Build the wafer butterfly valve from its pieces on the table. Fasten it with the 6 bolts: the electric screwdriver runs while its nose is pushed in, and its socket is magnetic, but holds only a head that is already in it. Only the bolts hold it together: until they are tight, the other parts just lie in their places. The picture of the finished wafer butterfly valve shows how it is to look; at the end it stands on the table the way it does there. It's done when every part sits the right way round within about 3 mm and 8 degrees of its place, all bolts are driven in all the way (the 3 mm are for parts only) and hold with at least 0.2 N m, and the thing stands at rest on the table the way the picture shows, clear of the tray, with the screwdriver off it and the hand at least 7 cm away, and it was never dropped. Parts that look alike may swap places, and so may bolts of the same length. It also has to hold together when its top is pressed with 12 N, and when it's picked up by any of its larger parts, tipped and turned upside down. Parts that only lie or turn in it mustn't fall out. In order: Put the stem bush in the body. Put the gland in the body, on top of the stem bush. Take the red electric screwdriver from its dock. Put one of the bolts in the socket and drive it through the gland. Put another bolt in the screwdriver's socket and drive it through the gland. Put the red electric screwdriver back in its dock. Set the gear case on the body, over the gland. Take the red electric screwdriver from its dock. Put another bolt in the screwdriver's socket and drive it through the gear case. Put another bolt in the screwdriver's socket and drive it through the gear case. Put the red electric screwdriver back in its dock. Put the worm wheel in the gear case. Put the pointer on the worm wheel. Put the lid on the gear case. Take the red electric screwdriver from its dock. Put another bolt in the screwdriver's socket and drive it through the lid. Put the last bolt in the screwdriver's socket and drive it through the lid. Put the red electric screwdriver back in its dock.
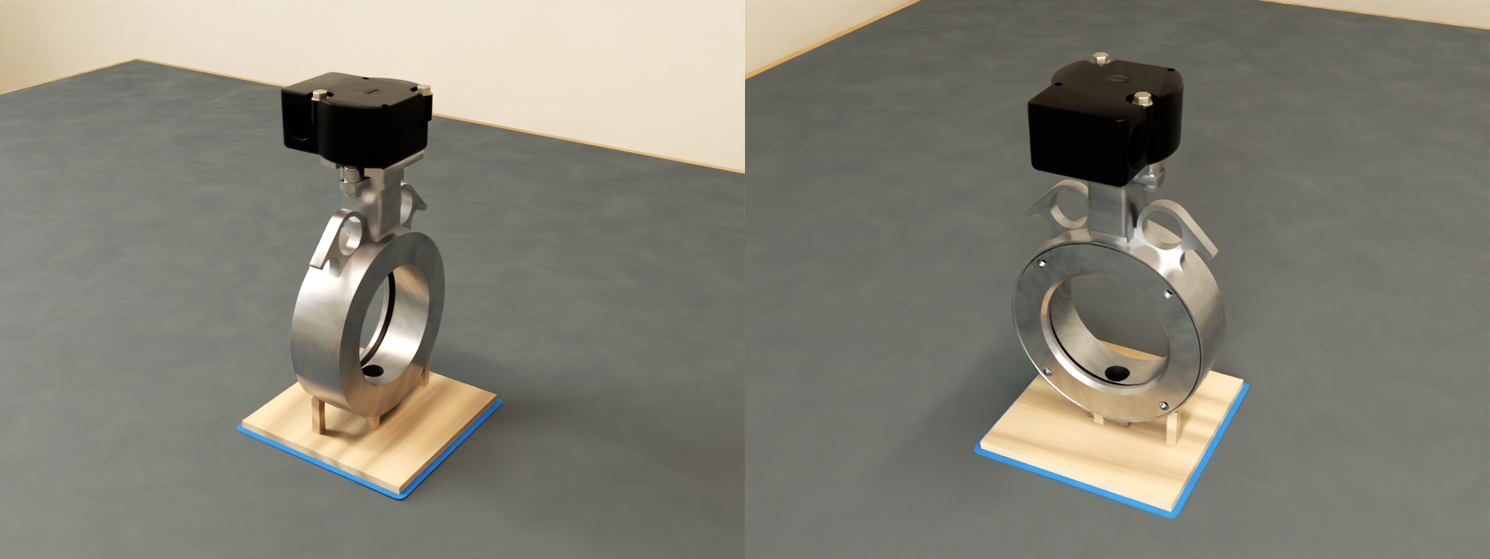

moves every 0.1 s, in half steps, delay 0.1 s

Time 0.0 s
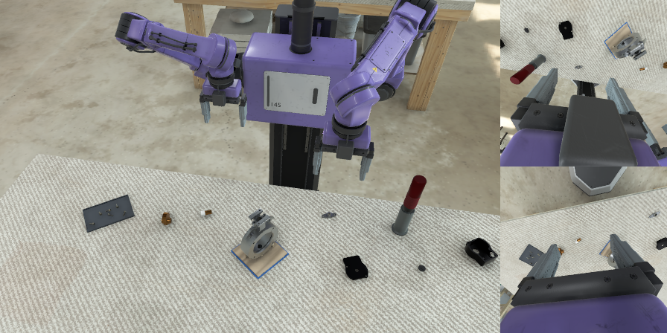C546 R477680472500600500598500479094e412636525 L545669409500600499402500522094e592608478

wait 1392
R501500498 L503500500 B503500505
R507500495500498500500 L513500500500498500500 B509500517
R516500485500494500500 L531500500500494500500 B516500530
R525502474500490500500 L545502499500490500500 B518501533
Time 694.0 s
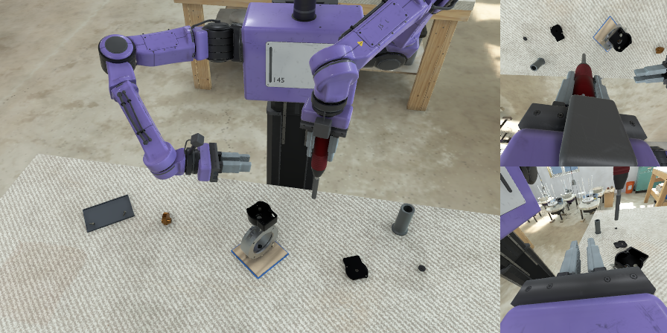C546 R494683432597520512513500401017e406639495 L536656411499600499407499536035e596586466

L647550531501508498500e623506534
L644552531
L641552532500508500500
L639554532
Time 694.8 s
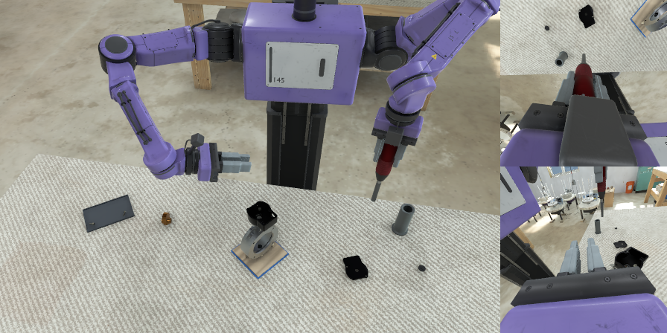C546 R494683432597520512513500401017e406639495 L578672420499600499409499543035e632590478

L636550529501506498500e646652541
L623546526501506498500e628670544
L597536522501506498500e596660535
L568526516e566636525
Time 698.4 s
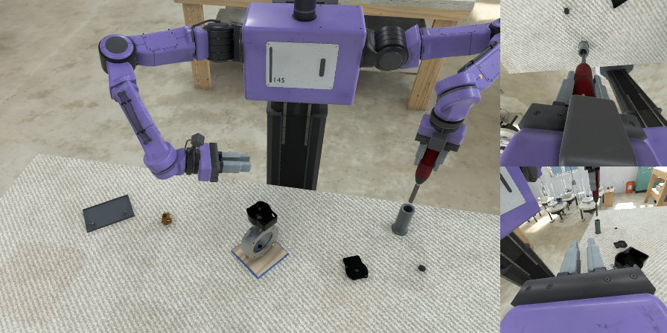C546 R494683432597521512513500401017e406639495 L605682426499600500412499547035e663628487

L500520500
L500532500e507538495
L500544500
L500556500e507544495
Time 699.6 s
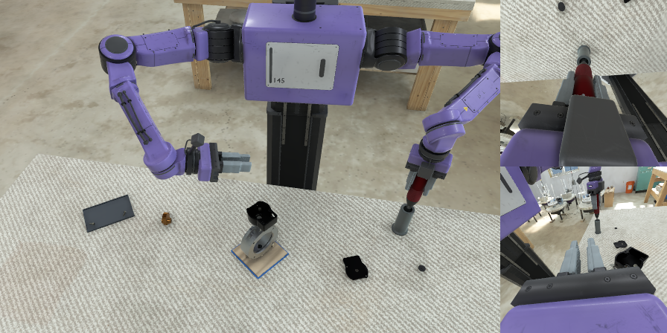C546 R494683432597521512513500401017e406639495 L606708426499600500412500547035e664639485

L499516502
hold
hold
hold
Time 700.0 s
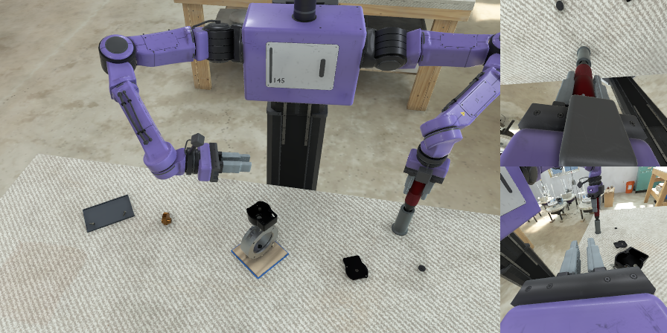C546 R494683432597521512513500401017e406639495 L605710426499600500412500547035e664639484

hold
hold
L500498500
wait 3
L500498500
L500502500
L500504500
L500506500
L500506500
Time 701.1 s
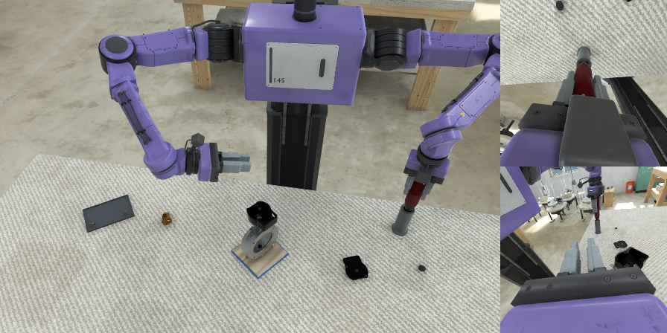C546 R494683432597521512513500401017e406639495 L606711426499600500412500547035e663639484

L500506500
L500506503
L500506503
L500508503
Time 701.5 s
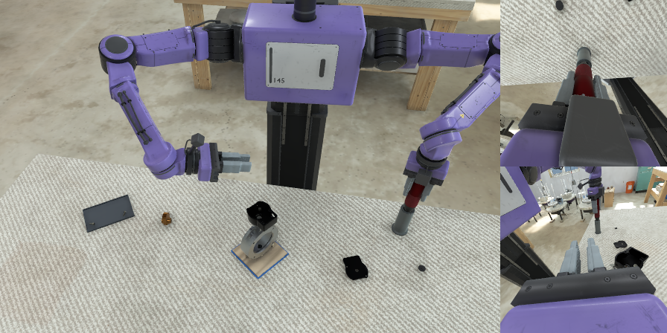C546 R494683432597521512513500401017e406639495 L606712426499600500412500547035e663639484

L500508500
L500506500
hold
hold
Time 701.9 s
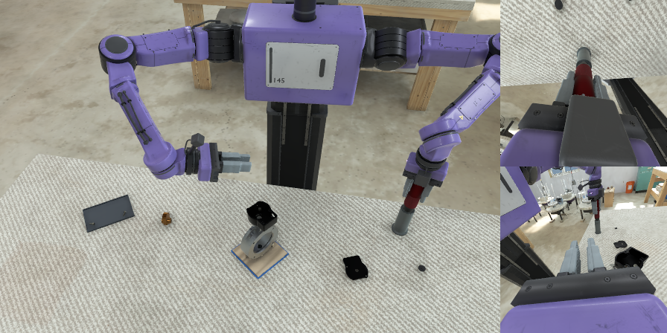C546 R494683432597521512513500401017e406639495 L606713426499600500412499547035e663639484

hold
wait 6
L500500500500500500521
hold
L500502500
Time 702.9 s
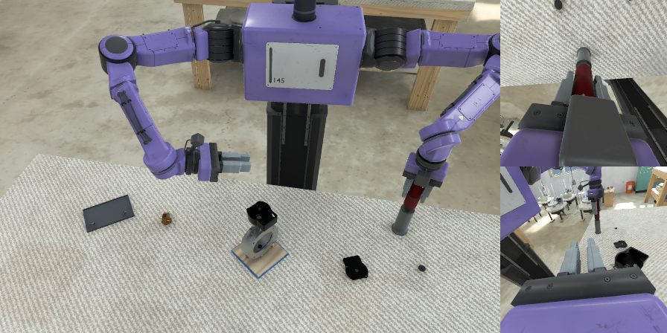C546 R494683432597521512513500401017e406639495 L606713426499600500412499547053e663639484

hold
hold
L500492500
L500478500
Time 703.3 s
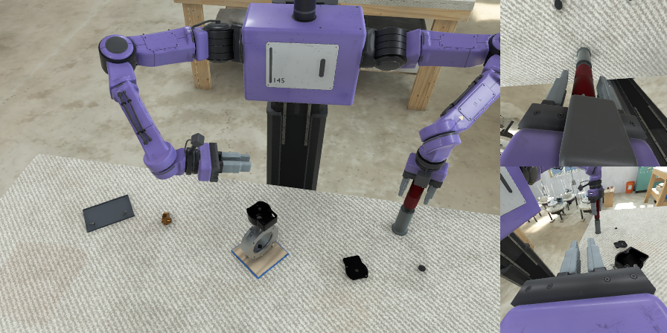C546 R494683432597521512513500401017e406639495 L606714426499600500412499547056e663639484

L500452500
L500426500
L500404500
L499394502e503496508
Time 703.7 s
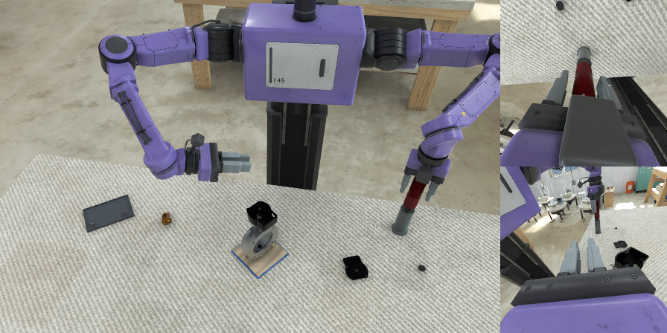C546 R494683432597521512513500401017e406639495 L606708426499600500412499547056e664639485

L499404502
L499422502
L499450502
hold
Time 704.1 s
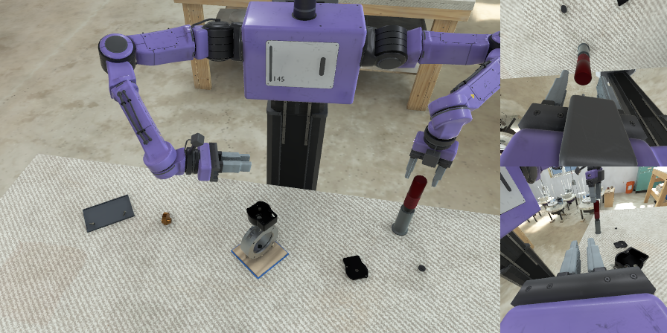C546 R494683433597520512513500401017e406638495 L605694426499600500412499547056e664638486

hold
L500496500
hold
hold
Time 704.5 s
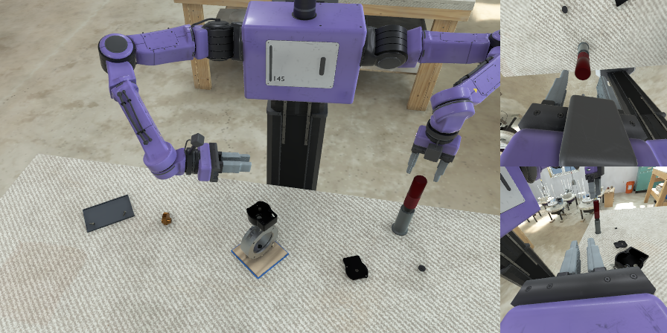C546 R494683432597521512513500401017e406638495 L605691426499600500412499547056e664637486

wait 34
R493506502496498505500
R485514503491496508500
R465530507479492519500
R443548512464488530500
R420570516451482542500
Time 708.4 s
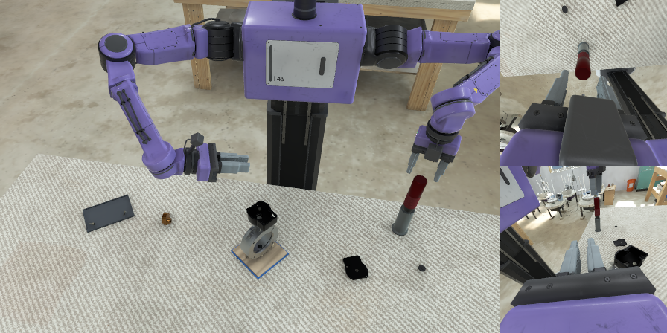C546 R492684433596524513514497401017e406638495 L605691426499600500412499547056e664637486

R401586521440476551500
R390596524435468558500
R381600525434462562504
R379600525437456564500
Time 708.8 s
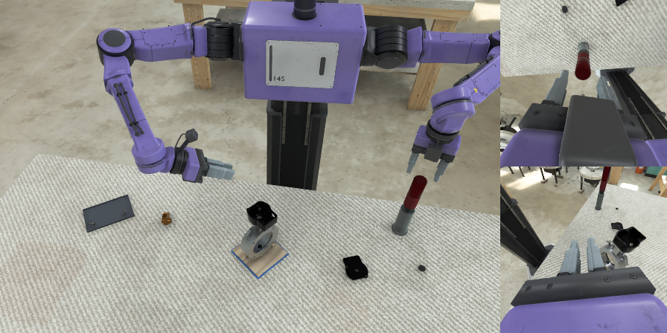C546 R480695436587548512527475407017e404637501 L605691426499600500412499547056e664637486

R376600525438450566500e487514549
R377598527446446567500
R380596526451444566500
R384588525458444564500
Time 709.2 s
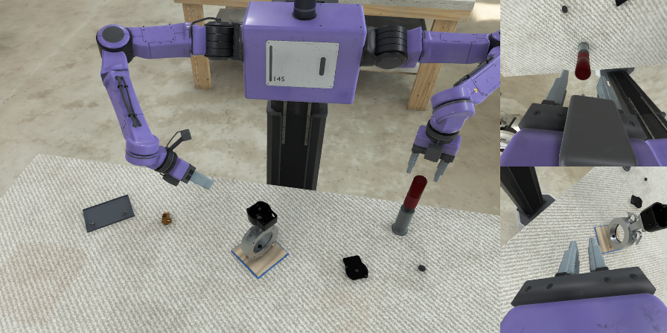C546 R462710439564576509557461428021e402638509 L605691426499600500412499547056e664638486

R391582523465444559500
R398572521472446555500
R408564519476450550500
R416556515482456545500
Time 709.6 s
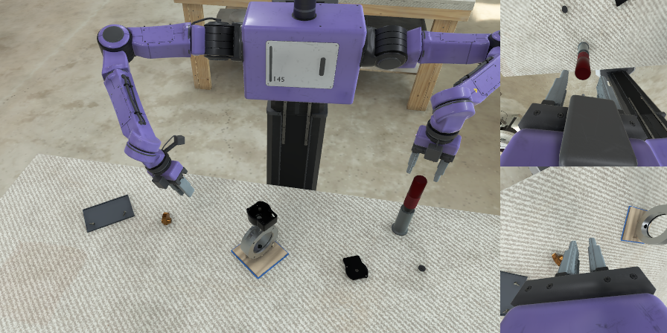C546 R445723443535593506584471455021e401640513 L605691426499600500412499547056e664638486

R424550512485460542500
R434544509489464538500
R444540510493468533500
R455532509494474526500
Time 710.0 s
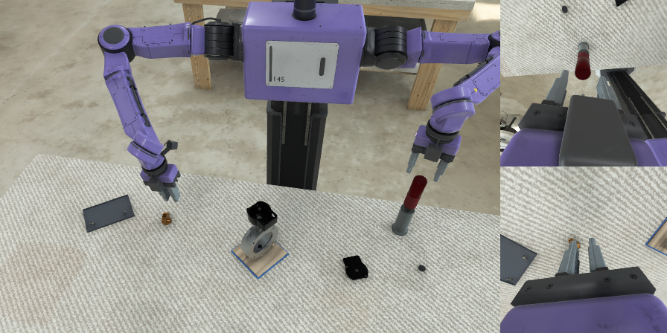C546 R432732445511599502597490479021e400642516 L605691426499600500412499547056e664638486

R467524508496480520500
R478514505
hold
hold
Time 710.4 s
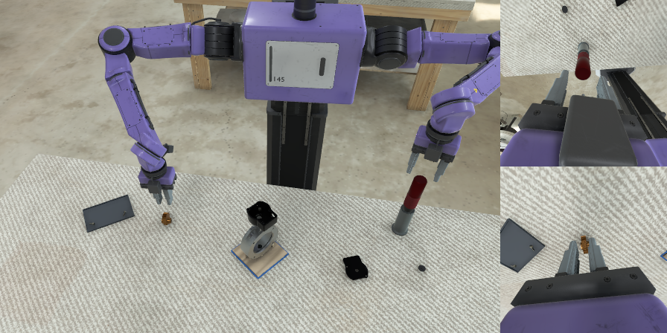C546 R428735446501600501599499489021e400643516 L605691426499600500412499547056e664638486

hold
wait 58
R500504500
R501508498
R500518497499498502500
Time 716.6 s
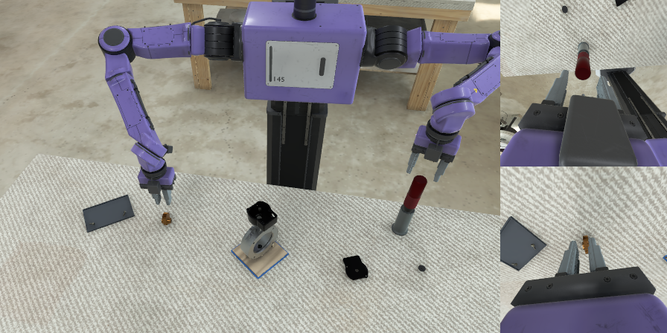C546 R427736446500600500599500489021e400643516 L605691426499600500412499547056e664638486

R502526494
R501534493
R501538493499498502500e503502471
R501538496
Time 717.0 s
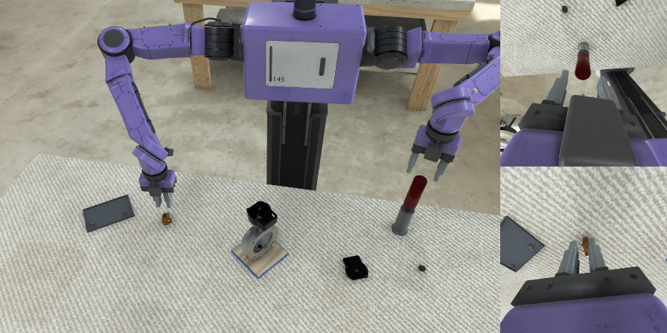C546 R427739446499600500600501490021e401642513 L605691426499600500412499547056e664638486

R500538497
R498536499
R499536502
R500532500
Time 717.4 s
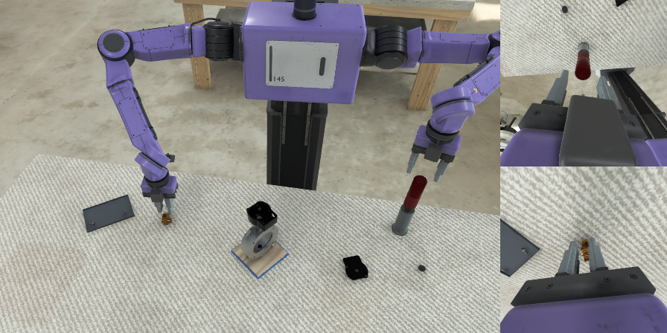C546 R427745445499600500600501491021e401642509 L605691426499600500412499547056e664638486

R502530501
R500524500
R499518502
hold
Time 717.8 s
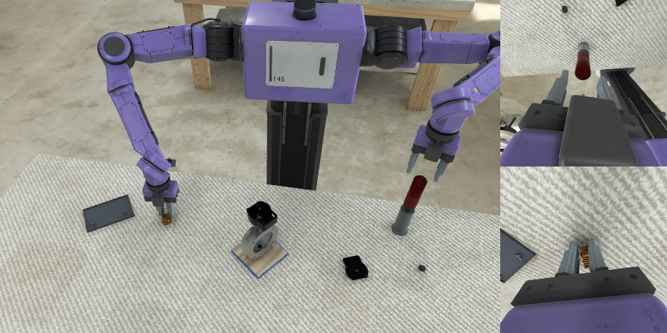C546 R427749445499600500600501491021e402643506 L605691426499600500412499547056e664638486

hold
hold
R500500500500500500478
hold
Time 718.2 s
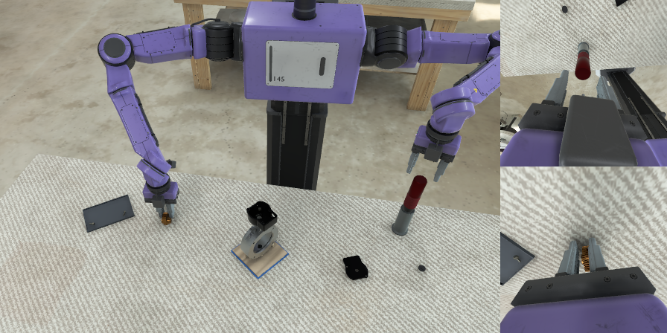C546 R427751445499600500600501491021e402643506 L605691426499600500412499547056e664638486

hold
hold
hold
hold
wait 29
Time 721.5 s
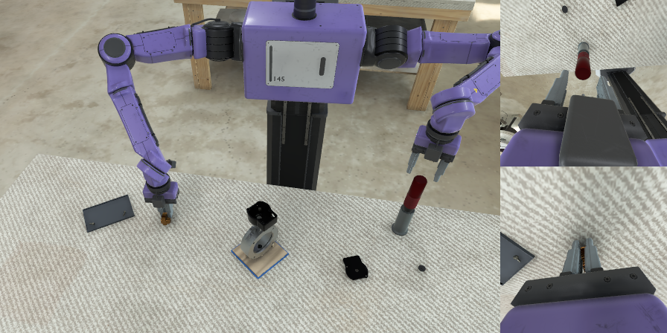C546 R427751445499600500600501491011e402643506 L605691426499600500412499547056e664638486

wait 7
R500500500 L497498500500502500500
R500492500 L490496499502510501500
R500482500 L477490499503522505500
R501462498500498500500 L459484499505544510500
R506446500500494497500 L438476499507564516500
R518430497500484494500 L416468499507586522500
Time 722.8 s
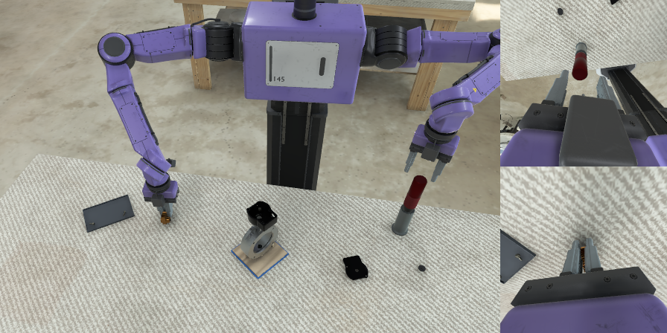C546 R427749445499600500600501491011e402643507 L603690426497600501416497554056e663635485

R538420493499468489500 L399464501508600528474
R564416484498446480500 L391460501507608532500
R589416479496428473500 L387460500506612536500
R609416477495412466500e503488487 L385460499502610538500e452468436
